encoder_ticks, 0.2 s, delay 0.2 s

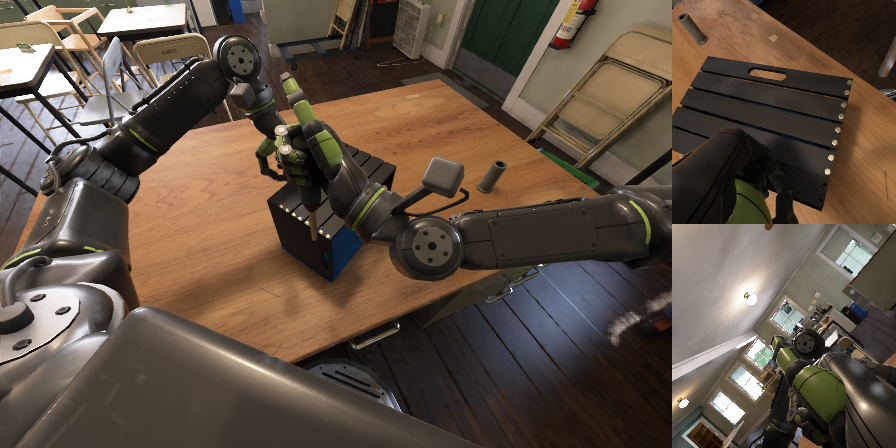R joints 91 16 -98 130 151 45 19, 282 199 431, -35 93 12, 93 32 18, 0, tips 64 95 80, 22 34 63, 6 32 58, -12 29 54, -28 41 70. L joints 65 55 -48 96 95 -103 -17, 420 282 227, -39 21 -90, -42 83 38, 0, tips 18 -39 106, 19 -51 108, 6 -44 67, -10 -41 60, -22 -40 54. Torso joints 409. Base. Camera 92 28 608, 56 20 -81, 35 -94 0
3088,2232,930,3525,3761,2558,2263,0,64,95,80,22,34,63,6,32,58,-12,29,54,-28,41,70,2789,2670,1496,3141,3133,877,1859,0,18,-39,106,19,-51,108,6,-44,67,-10,-41,60,-22,-40,54,409,0,0,2048

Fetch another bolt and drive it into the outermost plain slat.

3091,2232,929,3525,3765,2557,2262,0,64,95,80,22,36,62,5,35,56,-12,32,50,-28,41,68,2756,2634,1530,3181,3188,916,1676,0,18,-41,105,19,-50,107,6,-44,67,-10,-41,60,-21,-40,54,409,0,0,2048
